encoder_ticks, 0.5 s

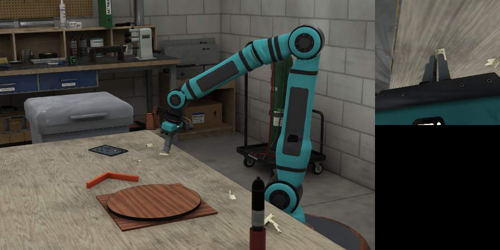R joints 44 -12 131 -2 46 7, 405 -339 26, 17 -20 -96, 75 66 0, 6. Camera 1220 1724 644, -39 -89 -23, -91 41 -2
2544,1915,3539,2029,2568,2123,6

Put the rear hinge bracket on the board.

2544,1921,3543,2029,2558,2123,0
